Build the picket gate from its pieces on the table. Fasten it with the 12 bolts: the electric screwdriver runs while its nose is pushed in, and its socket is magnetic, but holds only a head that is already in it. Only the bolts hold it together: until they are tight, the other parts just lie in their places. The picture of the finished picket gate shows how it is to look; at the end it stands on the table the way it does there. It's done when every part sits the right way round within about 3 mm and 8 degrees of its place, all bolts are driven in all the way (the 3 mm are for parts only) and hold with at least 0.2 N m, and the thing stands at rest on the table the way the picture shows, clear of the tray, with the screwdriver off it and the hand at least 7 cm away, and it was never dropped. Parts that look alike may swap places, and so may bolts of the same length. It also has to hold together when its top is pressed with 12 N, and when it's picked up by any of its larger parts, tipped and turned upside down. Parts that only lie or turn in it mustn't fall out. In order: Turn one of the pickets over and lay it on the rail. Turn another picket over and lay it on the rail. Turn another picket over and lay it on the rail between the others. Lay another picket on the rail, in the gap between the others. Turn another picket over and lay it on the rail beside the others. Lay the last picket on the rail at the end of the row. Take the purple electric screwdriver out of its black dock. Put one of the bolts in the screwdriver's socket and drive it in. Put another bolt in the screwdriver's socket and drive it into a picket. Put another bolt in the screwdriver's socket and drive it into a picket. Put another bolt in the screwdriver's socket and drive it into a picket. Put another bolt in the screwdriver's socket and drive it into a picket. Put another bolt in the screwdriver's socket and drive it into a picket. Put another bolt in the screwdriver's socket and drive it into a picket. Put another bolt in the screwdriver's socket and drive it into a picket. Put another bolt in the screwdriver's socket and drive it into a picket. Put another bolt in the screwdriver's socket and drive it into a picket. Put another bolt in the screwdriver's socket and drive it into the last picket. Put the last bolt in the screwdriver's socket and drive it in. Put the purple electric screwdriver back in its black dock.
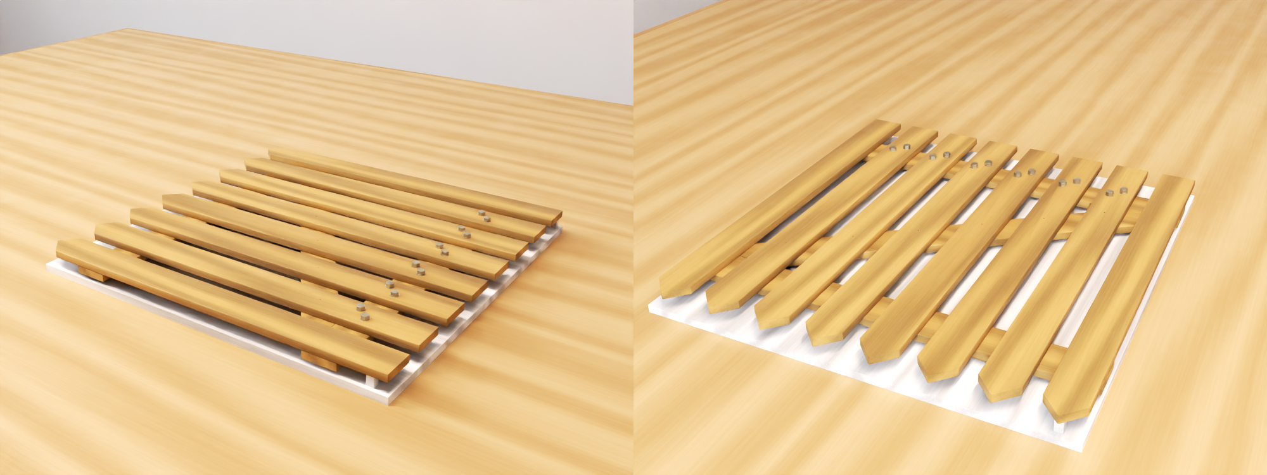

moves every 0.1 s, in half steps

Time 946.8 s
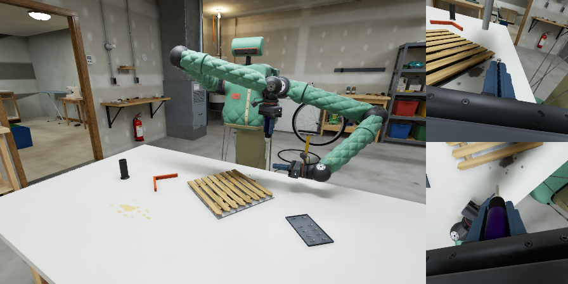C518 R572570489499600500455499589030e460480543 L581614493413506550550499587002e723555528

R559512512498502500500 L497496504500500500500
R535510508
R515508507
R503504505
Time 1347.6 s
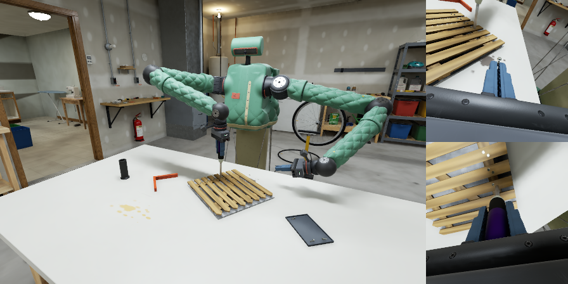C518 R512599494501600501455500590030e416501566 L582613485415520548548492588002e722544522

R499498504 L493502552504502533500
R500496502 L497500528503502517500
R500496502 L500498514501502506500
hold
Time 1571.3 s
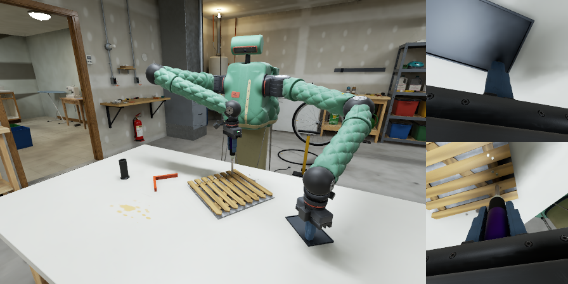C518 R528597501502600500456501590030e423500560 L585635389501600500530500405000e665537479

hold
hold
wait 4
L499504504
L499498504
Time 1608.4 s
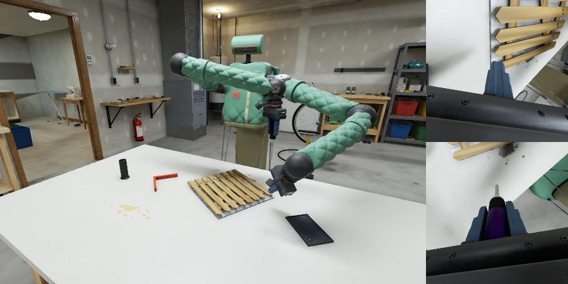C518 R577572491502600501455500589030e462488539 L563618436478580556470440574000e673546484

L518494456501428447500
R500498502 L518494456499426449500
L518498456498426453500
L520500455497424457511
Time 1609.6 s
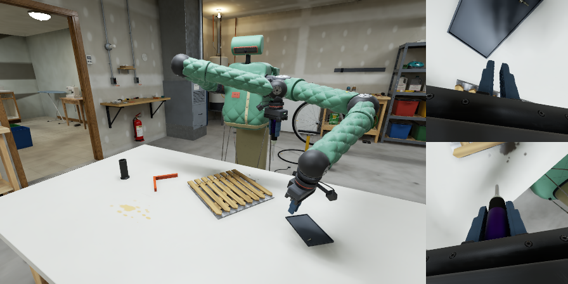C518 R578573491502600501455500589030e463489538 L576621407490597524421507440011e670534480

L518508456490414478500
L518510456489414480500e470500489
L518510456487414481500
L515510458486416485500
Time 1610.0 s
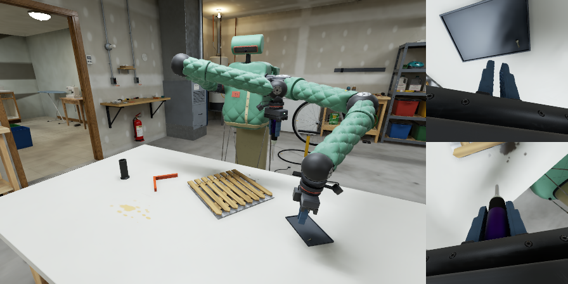C518 R578573491502600501455500589030e463488538 L580624395496599510482509402011e667533479

L517516462488422488500
L514518468489434492500
L510518477491452494500
L506518489494470497500
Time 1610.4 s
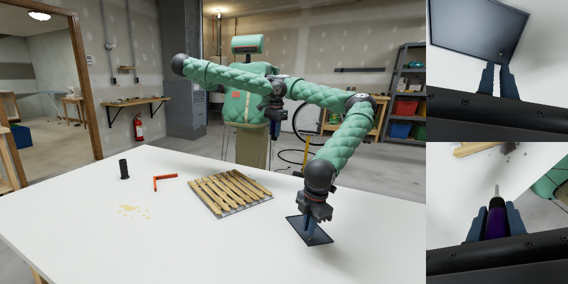C518 R578573491502600501455500589030e463489538 L584628389500600502527502404011e665534478

L501512496496486497500
L500508502
hold
hold
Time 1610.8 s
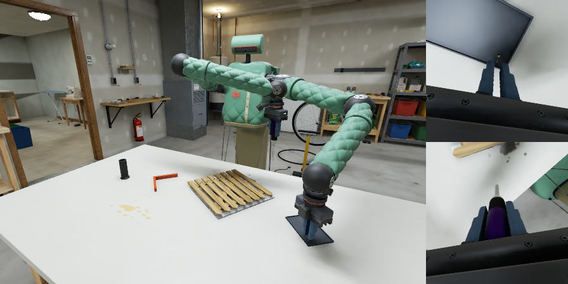C518 R578573491502600501455500589030e463489538 L584631388501600500536499407011e664535478

L502496502
hold
hold
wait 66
L499496504500502502500
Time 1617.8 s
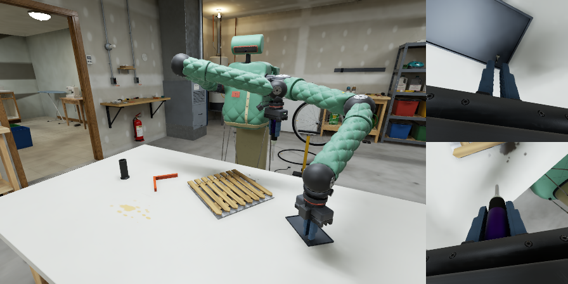C518 R578573491502600501455500589030e463489538 L584632388501600500536499407011e664535478

L501498504499508506500
L503502505498512510500
L505504505496514513500
L503504507496516513500
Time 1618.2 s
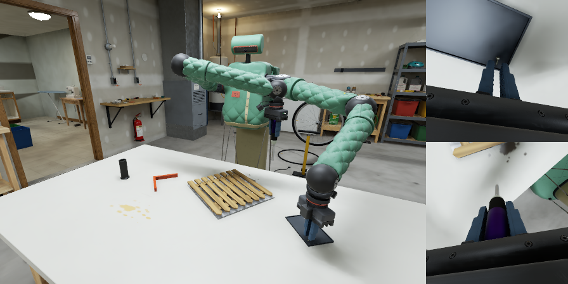C518 R578573491502600501455500589030e463489538 L585633388495600499529500404011e668536480

L503504507496516511500
L501504506496514510500
L501504504
L502502502500502502500
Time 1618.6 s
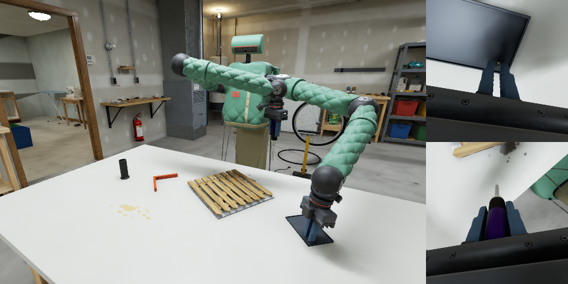C518 R578573491502600501455500589030e463489538 L585635389488599497520500402011e671538482

L500502502
L500502502
hold
hold
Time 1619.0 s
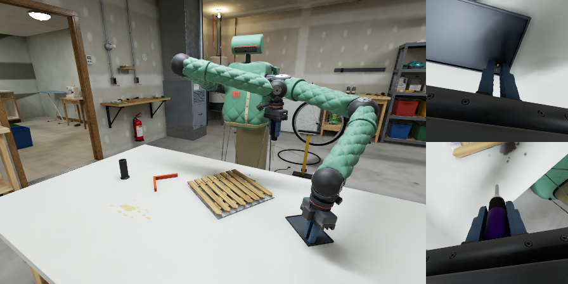C518 R578573491502600501455500589030e463489538 L586636388488599498520500402011e671539481

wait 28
L499496504500500500497
hold
L500494502500500500506
L500494502500500500497
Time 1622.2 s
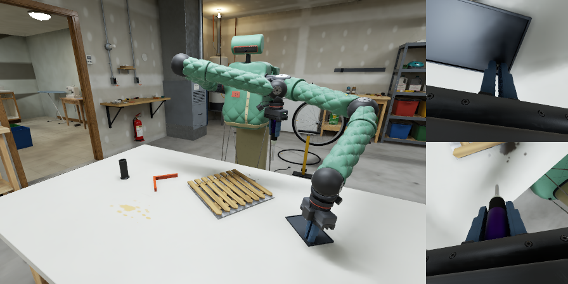C518 R578573491502600501455500589030e463489538 L586636388488599498520500402007e671539481

hold
hold
hold
L500496502498500500506
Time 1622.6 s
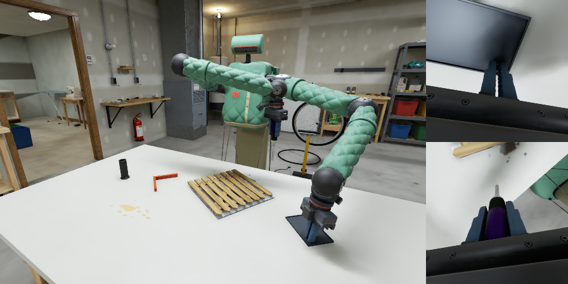C518 R578573491502600501455500589030e463489538 L585636388488599498520500402006e671539481

Le479504490
L499496504500500500500
hold
hold
hold
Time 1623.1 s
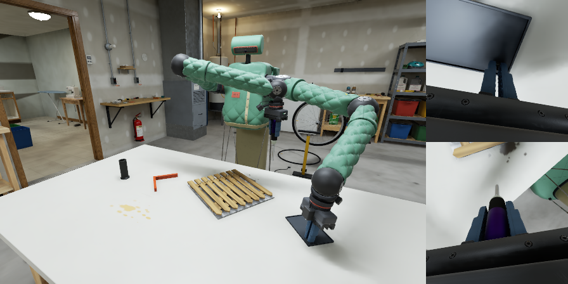C518 R578573491502600501455500589030e463489538 L585636389488599498520500402006e671538481

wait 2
L500494502
hold
L501494504501500496500
L503494505501500492500
L505494507502500490500
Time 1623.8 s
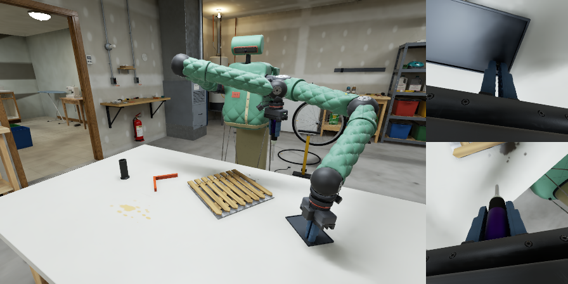C518 R578573491502600501455500589030e463489538 L586636389491600498520500402006e670537481

L505494507502500488500
L505496507502500488500
L505496505502500488500
L505496505501500492500
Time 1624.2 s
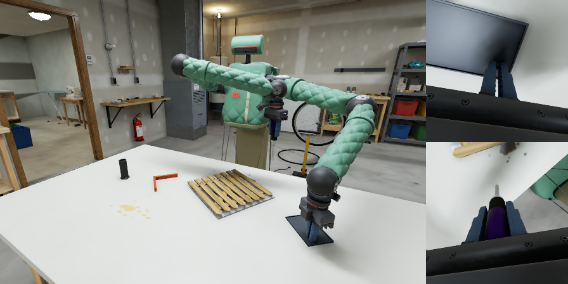C518 R578573491502600501455500589030e463489538 L587635389499600500520500402006e668536480

L501496504501500496500
hold
L499496504498500500514
L499496504498500500504
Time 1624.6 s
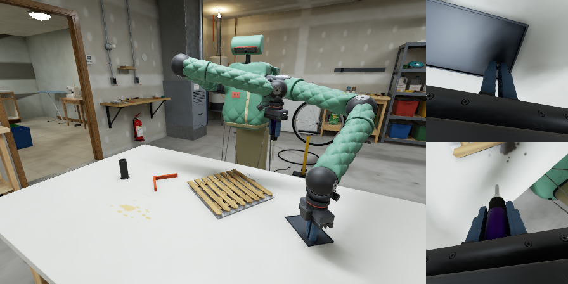C518 R578573491502600501455500589030e463489538 L587636390500600500520500402006e667536479

hold
hold
hold
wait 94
L498496502500498500500
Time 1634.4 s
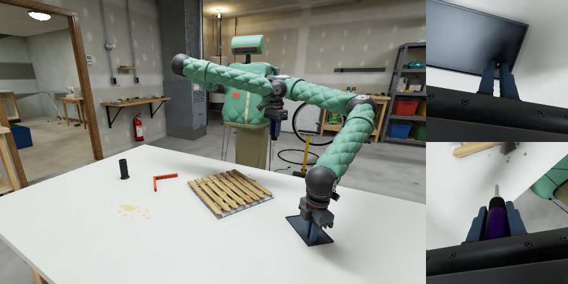C518 R578573491502600501455500589030e463489538 L587636390500600500520499402010e667536479

L496496501500494500500
L492496499500490500500
L490494498500490500500
L492496501500492500500
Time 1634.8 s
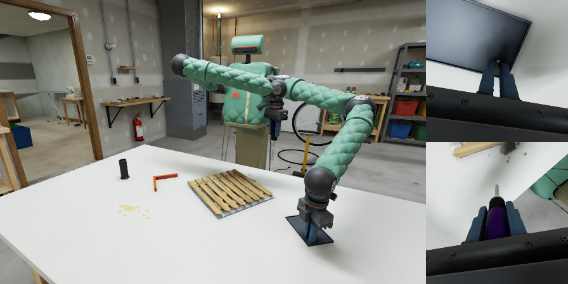C518 R578573491502600501455500589030e463489538 L586636389500600500526500403010e666536479

L496500501
hold
hold
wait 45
L499496504500500500497
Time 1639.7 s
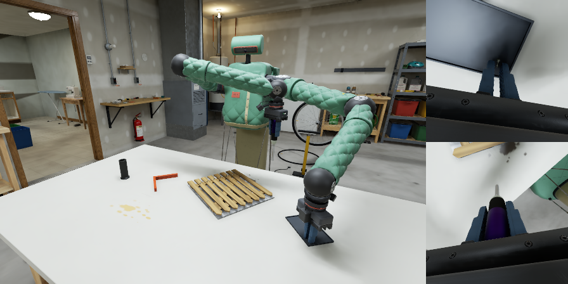C518 R578573491502600501455500589030e463489538 L586636389500600500527500404010e665537479

hold
L500496502500500500506
L500496502500500500497
hold
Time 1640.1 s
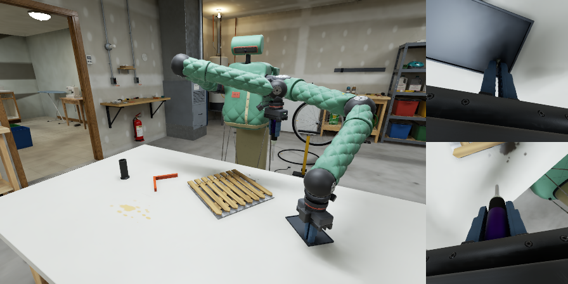C518 R578573491502600501455500589030e463489538 L586636389500600500527500404006e665537479

L499494504500500500497
hold
hold
L500496502
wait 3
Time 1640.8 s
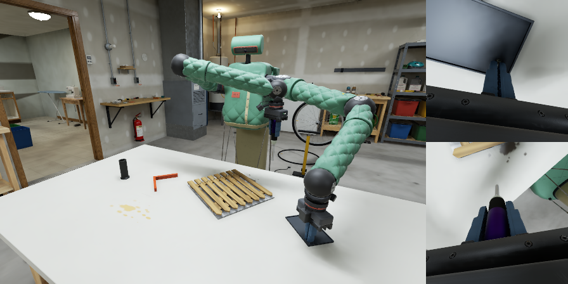C518 R578573491502600501455500589030e463489538 L586636389500600500527500404002e665537479

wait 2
L499494504
L499488504
L500482502
L501470504
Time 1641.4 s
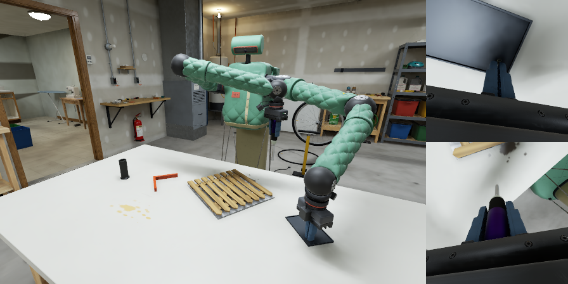C518 R578573491502600501455500589030e463489538 L586634389500600500527500404002e666536479

L503462509500506500500
L507454516501518506500
L516454527504532511500
L525462541505548517500
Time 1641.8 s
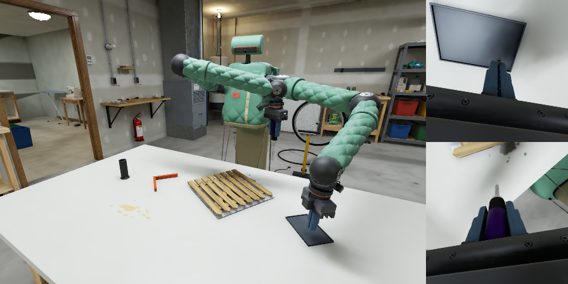C518 R578573491502600501455500589030e463489538 L588626393495600502511503401002e672533481

L529468554506560523500
L536474561505568529500
L535476565502572533500
L533482567498572532500e553506534
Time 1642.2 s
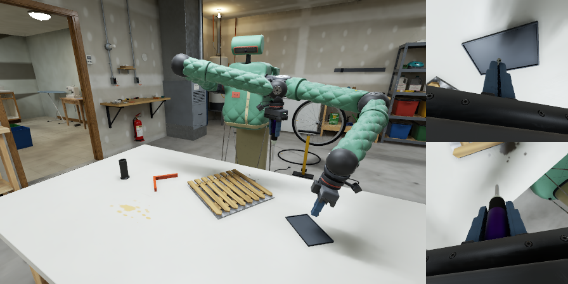C518 R578573491502600501455500589030e463489538 L595621405477597511461502408002e688533490

L531482566496572534500
L528484570491572537500
L524488573489568541500
L521488575487566542500
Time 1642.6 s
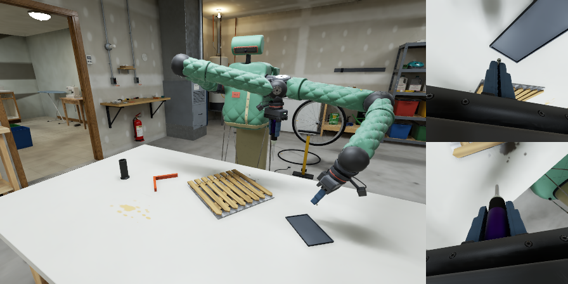C518 R578573491502600501455500589030e463489539 L600619419460589521423480439002e701533500

L519488574485564542500
L515490578480564545500
L509490577478560545500
L503490576476556547500
